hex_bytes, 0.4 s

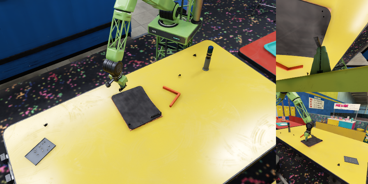R -135 1142 1100, 16 96 22, -81 0 58, 0. Base. Camera 1971, -2 73 68, 100 3 0

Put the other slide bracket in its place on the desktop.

5746CE8E19257EBB4BFFD800800800
